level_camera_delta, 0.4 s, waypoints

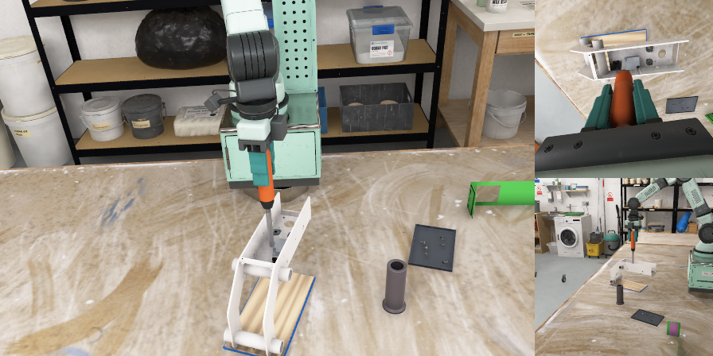R -44 496 796, 1 100 -1, 27 0 96, 29. Camera 1579, -4 54 84, 100 8 0

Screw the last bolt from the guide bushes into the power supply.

R501499511501535500471
